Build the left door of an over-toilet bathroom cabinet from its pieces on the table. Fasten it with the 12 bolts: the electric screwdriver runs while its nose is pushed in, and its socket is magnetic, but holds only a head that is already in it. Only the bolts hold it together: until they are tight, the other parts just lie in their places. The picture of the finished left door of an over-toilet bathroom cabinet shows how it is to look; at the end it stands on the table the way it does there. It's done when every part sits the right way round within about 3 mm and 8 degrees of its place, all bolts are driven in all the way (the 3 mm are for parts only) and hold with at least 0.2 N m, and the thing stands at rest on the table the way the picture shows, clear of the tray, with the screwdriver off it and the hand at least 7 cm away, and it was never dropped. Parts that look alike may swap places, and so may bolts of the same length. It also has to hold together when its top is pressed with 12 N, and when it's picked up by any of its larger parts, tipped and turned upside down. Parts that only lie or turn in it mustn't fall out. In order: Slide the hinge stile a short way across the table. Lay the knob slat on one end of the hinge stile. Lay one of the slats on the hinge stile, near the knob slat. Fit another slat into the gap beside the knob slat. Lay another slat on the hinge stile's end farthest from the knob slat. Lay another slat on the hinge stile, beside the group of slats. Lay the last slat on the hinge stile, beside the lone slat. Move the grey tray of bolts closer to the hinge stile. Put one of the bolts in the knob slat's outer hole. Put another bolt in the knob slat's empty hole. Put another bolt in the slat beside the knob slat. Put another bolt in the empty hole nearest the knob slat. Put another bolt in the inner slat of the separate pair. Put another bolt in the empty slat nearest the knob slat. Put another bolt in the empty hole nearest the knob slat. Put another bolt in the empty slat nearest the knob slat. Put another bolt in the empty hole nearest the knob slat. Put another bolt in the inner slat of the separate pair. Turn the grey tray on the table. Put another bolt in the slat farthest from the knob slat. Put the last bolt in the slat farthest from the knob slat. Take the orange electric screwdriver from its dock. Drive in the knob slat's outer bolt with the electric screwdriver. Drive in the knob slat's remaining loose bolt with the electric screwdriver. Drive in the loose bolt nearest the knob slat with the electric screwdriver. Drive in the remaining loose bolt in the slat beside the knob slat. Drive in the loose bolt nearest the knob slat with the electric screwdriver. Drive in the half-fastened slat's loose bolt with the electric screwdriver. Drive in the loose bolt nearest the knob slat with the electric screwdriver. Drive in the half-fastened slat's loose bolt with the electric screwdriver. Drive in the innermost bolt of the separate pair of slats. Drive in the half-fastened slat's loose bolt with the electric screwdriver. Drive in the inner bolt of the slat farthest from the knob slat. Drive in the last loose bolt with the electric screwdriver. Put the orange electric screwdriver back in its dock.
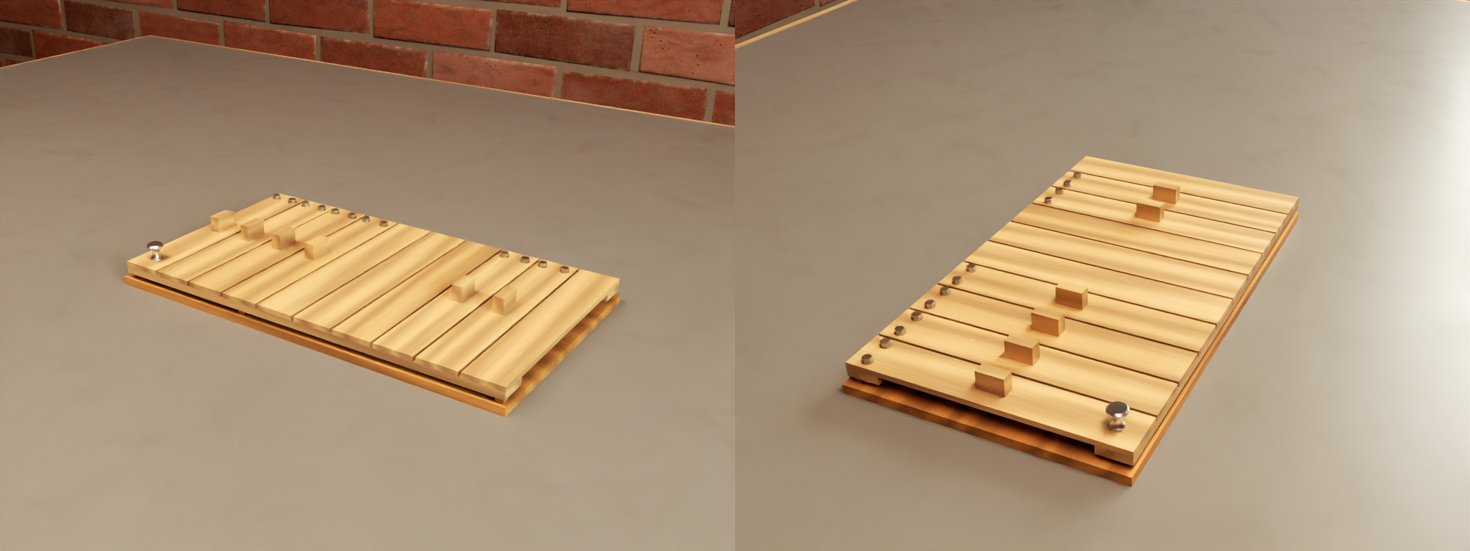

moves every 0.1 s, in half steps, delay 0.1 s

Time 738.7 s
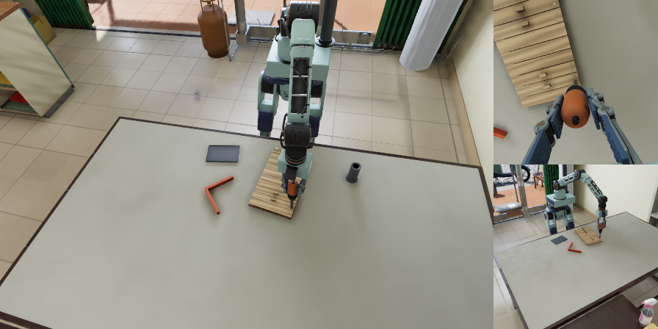C553 R527719387500600499592499462037e535609465

hold
hold
hold
R500512502
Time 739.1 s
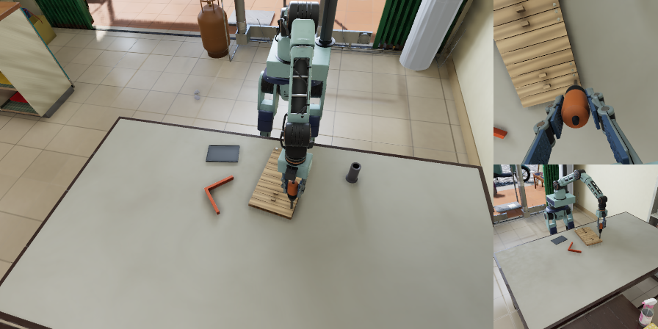C553 R527719387500600499592499462037e535609465

hold
hold
hold
hold
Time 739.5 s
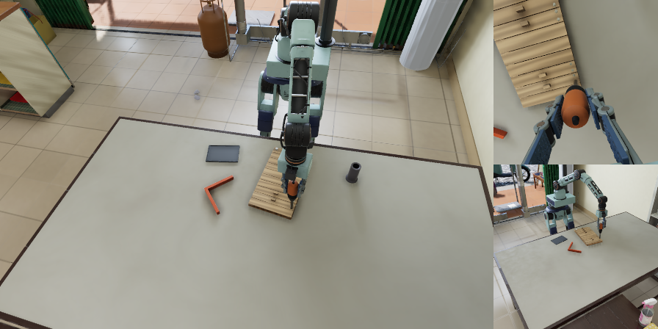C553 R527719387500600499592499462037e535609465

R499512502
hold
hold
hold
